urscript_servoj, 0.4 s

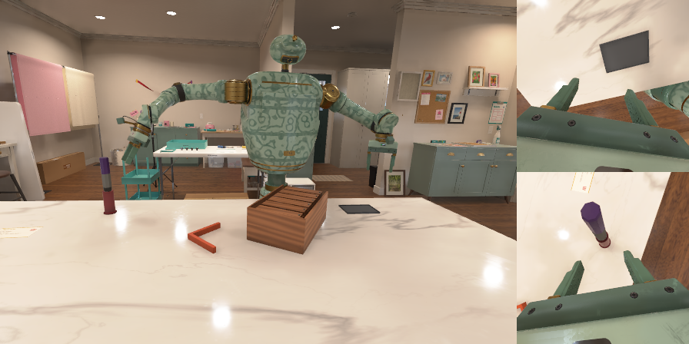R joints 92 134 -110 111 72 -61 80, 121 -710 213, 15 -46 -87, -95 -31 0, 70. L joints 32 60 -35 119 107 -122 45, 379 329 187, -1 -1 -100, -64 -77 1, 80. Torso joints 383. Base. Camera 1278 -523 417, -93 30 -23, 31 95 2
servoj([1.6099, 2.3392, -1.9222, 1.9344, 1.2598, -1.0643, 1.3994]) # right
rq_move(93) # right
servoj([0.5636, 1.0507, -0.6137, 2.0723, 1.8706, -2.1364, 0.7822]) # left
rq_move(70) # left
set_torso([0.383])
set_base([0.000, 0.000, 0.0000])

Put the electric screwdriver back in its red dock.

halt
